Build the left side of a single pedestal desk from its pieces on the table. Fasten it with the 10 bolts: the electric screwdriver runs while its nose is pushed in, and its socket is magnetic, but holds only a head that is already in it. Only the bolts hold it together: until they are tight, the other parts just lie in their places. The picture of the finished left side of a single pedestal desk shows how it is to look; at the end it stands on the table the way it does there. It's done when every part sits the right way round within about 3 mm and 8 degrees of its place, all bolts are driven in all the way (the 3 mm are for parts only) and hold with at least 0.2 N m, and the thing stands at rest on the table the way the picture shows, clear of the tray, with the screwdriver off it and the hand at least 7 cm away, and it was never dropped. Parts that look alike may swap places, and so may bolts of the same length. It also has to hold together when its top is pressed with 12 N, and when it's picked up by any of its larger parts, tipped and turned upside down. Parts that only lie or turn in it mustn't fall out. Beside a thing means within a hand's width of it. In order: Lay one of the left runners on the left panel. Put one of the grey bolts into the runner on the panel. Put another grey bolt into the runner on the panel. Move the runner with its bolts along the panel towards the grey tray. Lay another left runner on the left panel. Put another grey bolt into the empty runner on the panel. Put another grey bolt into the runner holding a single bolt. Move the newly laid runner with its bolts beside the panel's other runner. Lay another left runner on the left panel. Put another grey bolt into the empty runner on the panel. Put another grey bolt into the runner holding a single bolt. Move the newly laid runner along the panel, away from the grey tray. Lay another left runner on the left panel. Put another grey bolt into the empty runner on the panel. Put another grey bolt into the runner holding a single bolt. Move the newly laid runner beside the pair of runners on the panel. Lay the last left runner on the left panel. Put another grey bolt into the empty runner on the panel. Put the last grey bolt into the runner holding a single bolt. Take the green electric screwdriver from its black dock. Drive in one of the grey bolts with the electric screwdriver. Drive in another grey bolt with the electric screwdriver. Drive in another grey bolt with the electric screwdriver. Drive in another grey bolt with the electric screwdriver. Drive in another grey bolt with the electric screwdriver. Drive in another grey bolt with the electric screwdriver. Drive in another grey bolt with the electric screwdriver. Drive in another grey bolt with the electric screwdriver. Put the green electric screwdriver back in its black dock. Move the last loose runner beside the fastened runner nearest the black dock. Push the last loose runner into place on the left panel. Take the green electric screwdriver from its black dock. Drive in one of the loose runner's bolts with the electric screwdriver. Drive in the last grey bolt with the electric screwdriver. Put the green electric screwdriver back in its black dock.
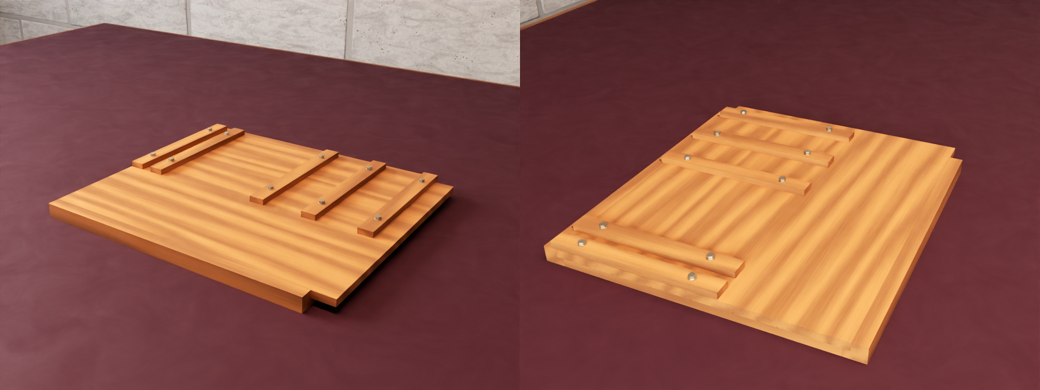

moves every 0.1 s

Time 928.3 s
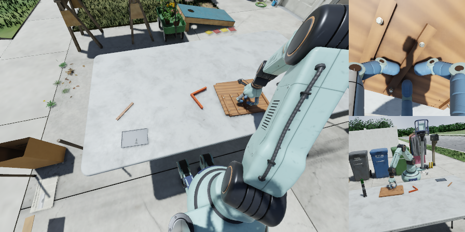C562 R611657358510600501598490515028t500478632i519512632m481511632e572535305 E486562

R500475500m494503500
R500480500
hold
hold
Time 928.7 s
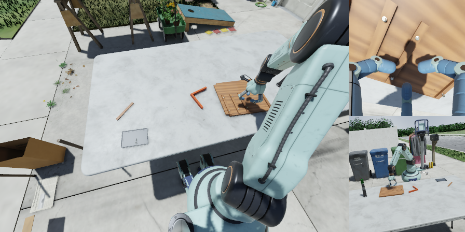C562 R611650358510600501598490515039t500472633i524514632m476514633e570531302 E486562

hold
hold
hold
hold
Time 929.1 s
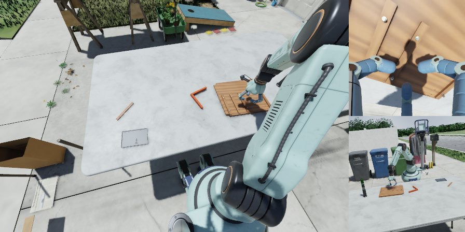C562 R611650358510600501598490515039t500472633i524514632m476514633e570531302 E486562

hold
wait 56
R498500500
R493500500500498500500
R485499499499496500500
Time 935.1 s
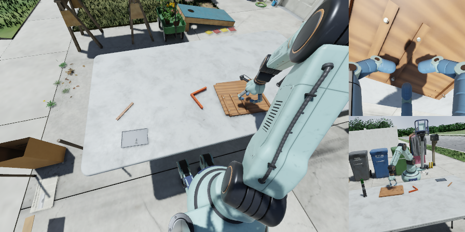C562 R610650358510600501598490516039t500472633i524514632m476514633e570531302 E486562

R473498497499494500500
R462498496499491501500
R453497496499489501500
R448497496499488501500
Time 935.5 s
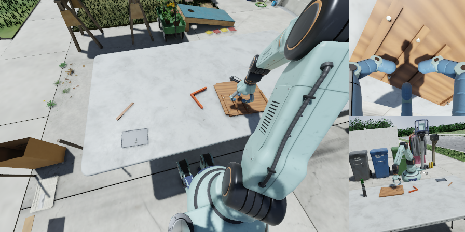C562 R594649356509600500595491529039t500472633i524514632m476514633e562527300 E486562

R446497495499488501500
R445497494499488501500t500498500i502501500m498501500
R447497495498488501500
R447497495498488502500
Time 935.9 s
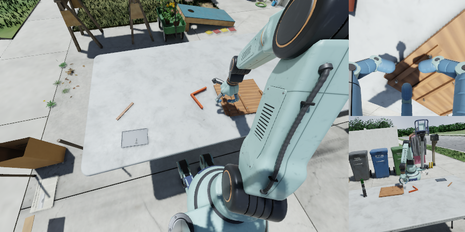C562 R570648354509600500588492546042t500471633i525514632m475514633e552522296 E486562

R446497495499487502500
R446497496499487501500
R446497496499488501500
R447497496499488502500
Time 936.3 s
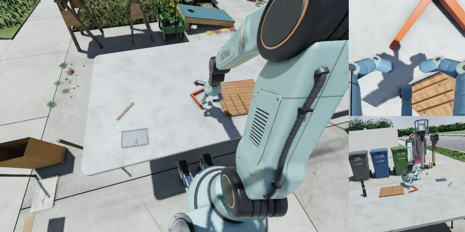C562 R546647352508600500578494563043t500470633i526515632m474515633e543520293 E486562

R447497495499488502500
R446496495499487502500
R447496496499487502500
R447497496499488502500
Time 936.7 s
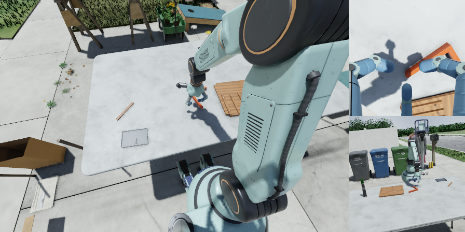C562 R523645350506600500564496577043t500470633i526515632m474515633e535520291 E486562

R446498496499488501500
R447498496499488501500
R446498496499487502500
R447497495499487502500
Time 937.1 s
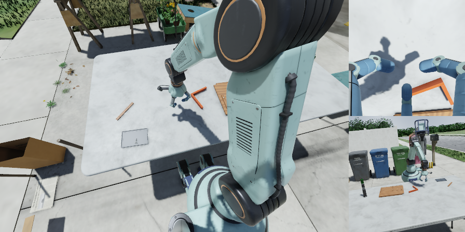C562 R499644348505600500548497588043t500470633i526515632m474515633e526523292 E486562

R447497495499488502500
R447497495499488502500
R447497495499487501500
R447497496500487501500
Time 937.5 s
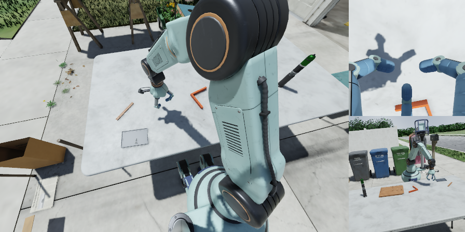C562 R475643346504600500530499595043t500470633i526515632m474515633e516527293 E486562

R447498496500488502500
R447497496500488502500
R447497495499488501500
R447497495499488501500
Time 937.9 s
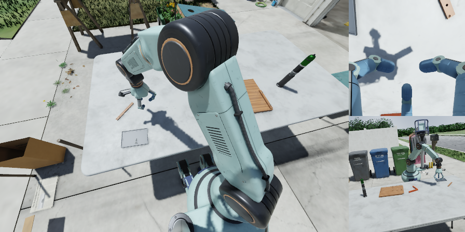C562 R451641344503600500512500599043t500470633i526515632m474515633e505534294 E486562

R447497495500487502500
R446497495500487502500
R446498496500487502500
R449499496500488502500
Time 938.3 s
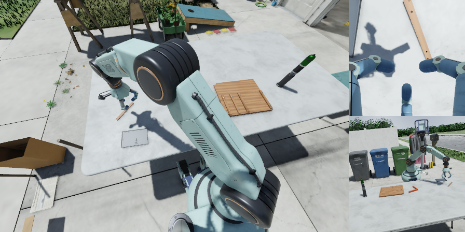C562 R428640342501600500492501600043t500470633i526515632m474515633e492546294 E486562

R455498496500490501500
R463498497500491501500
R473499497500493501500
R484500499
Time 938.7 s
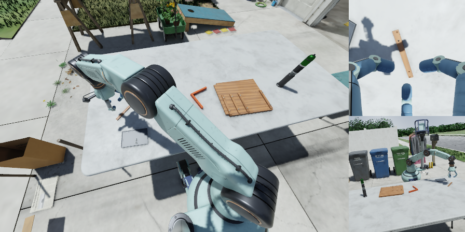C562 R411639341501600499479501598043t500470633i526515632m474515633e482559293 E486562

R492500499501499501500
hold
hold
hold
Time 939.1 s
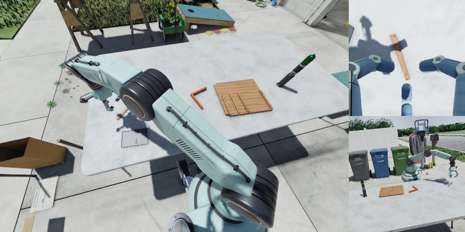C562 R409639340500600500478500598043t500470633i526515632m474515633e481561293 E486562

hold
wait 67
R500501500500501500500
R499505497500506500500
R499512492499512500500t500502500i499500500m501500500
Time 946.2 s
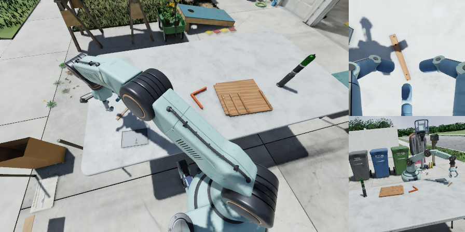C562 R409640340500600500482500598043t500470633i526515632m474515633e480561293 E486562

R498520486499521500500t500504499i496498498m504498498
R497526482500529500500t500508497i491495496m509495496
R496529479500533500500t500512494i485491491m515491491
R496529479500532500500t500511495i487492492m514492492
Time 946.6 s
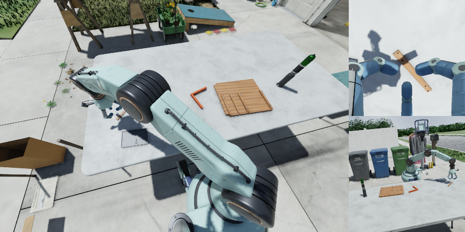C562 R408651332500600500522500597025t500479629i517510628m483510628e479560291 E486562

R497527483500527500500t500510496i488493493m512493493
R499523488500521500500t500494505i507505507m492504507
R499518493500512500500i510506509m489506509
R499512497500505500500i510506508
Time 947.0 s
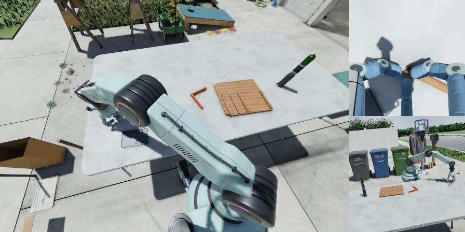C562 R407661327500600500552500586021t500480631i515509630m484509630e477563289 E486562

R500508499
R501505499
hold
hold
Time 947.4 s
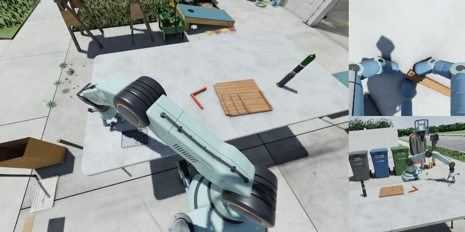C562 R407664326500600500553500585029t500477632i519511633m480511632e477563290 E486562

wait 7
Rt500503500i498499500m502499500
R499501500t500502499i498499499
Rt500503499i497498498m503498498
R500501500t500502499i497498498m503498498
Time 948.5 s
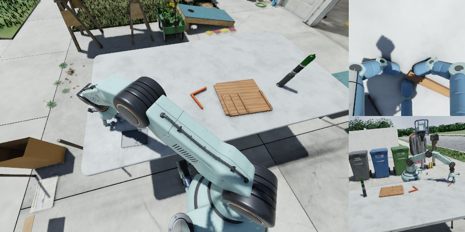C562 R407664326500600500553500585024t500480632i517510631m482510631e476564290 E486562

R500501501i497498499
Rt500501500m502499500
Rt500501500
Rt500502500i499499500m502500500
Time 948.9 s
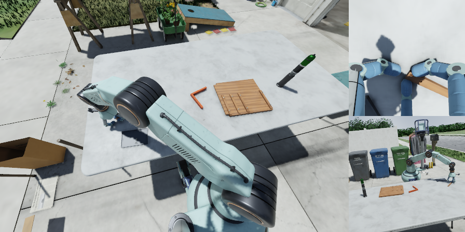C562 R407664326500600500553500585019t500481631i515508631m485508631e476564290 E486562

Ri499499500m502500500
Rt500502500i498499500m502499500
hold
Rt500502499
Rt500501500i498499499m502499499
Rt500501500
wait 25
R500498500
